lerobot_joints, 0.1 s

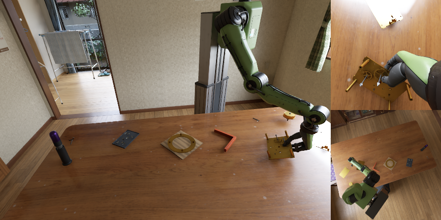R joints 30 -1 51 -87 -27, 482 -160 801, -62 -27 -74, 64 38 -67, 0, tips 15 39 123, 23 54 124, 5 53 124, -11 43 56. Torso joints 824. Base. Camera 625 -1028 1440, -68 53 -51, 64 77 -6
{"j1.pos": 30.2, "j2.pos": -0.9, "j3.pos": 51.0, "j4.pos": -87.3, "j5.pos": -27.0, "grip.pos": 0, "thumb_x.pos": 15.3, "thumb_y.pos": 38.8, "thumb_z.pos": 123.0, "index_x.pos": 23.4, "index_y.pos": 54.0, "index_z.pos": 124.3, "middle_x.pos": 4.8, "middle_y.pos": 52.8, "middle_z.pos": 124.4, "ring_x.pos": -10.7, "ring_y.pos": 42.7, "ring_z.pos": 55.7, "t1.pos": 823.8, "forward.pos": 0.0, "left.pos": 0.0, "turn_left.pos": 0.0}

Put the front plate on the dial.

{"j1.pos": 29.1, "j2.pos": -0.9, "j3.pos": 54.6, "j4.pos": -90.7, "j5.pos": -27.3, "grip.pos": 0, "thumb_x.pos": 14.9, "thumb_y.pos": 56.4, "thumb_z.pos": 115.1, "index_x.pos": 21.5, "index_y.pos": 44.8, "index_z.pos": 120.6, "middle_x.pos": 5.5, "middle_y.pos": 41.6, "middle_z.pos": 119.0, "ring_x.pos": -10.8, "ring_y.pos": 42.7, "ring_z.pos": 55.6, "t1.pos": 824.0, "forward.pos": 0.0, "left.pos": 0.0, "turn_left.pos": 0.0}
